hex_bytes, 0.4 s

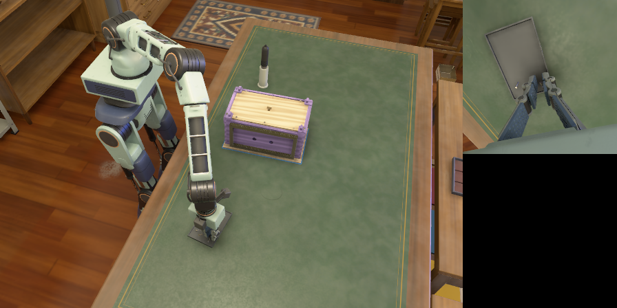R -75 1209 653, 3 100 6, 87 0 -49, 13. Base. Camera 2000, 0 77 64, 100 1 0

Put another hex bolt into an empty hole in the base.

7FE7EA8568028027EEE73800800800
